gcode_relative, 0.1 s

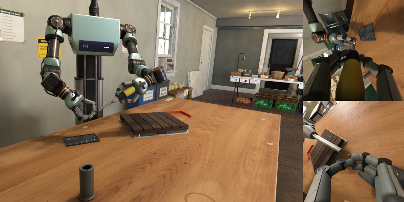R 617 -142 875, 35 70 -62, 52 -70 -49, 0, tips 0 -4 129, 12 4 130, -12 2 130. L 622 -14 959, 1 -89 -47, 37 43 -82, 23, tips 0 20 145, 12 -19 146, -12 -20 147. Base. Camera 1579 -377 1168, -85 48 -21, 48 88 5

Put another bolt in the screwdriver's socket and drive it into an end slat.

T1 G91 G1 X0.2 Y0.9 Z0.2
T2 G91 G1 X0.0 Y0.0 Z0.0 A0.0 B0.0 C0.0 S8.5
